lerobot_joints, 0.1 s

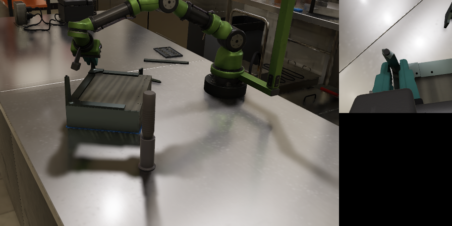R joints 11 58 7 52 -84 118 85, 480 -205 124, -42 -57 -70, -82 58 2, 15. Camera 977 1098 604, -49 -75 -44, -85 52 5
{"j1.pos": 11.1, "j2.pos": 58.0, "j3.pos": 7.3, "j4.pos": 52.3, "j5.pos": -84.2, "j6.pos": 118.5, "j7.pos": 84.7, "grip.pos": 16}

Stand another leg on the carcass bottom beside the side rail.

{"j1.pos": 11.1, "j2.pos": 58.2, "j3.pos": 7.3, "j4.pos": 52.3, "j5.pos": -84.1, "j6.pos": 118.3, "j7.pos": 85.0, "grip.pos": 0}
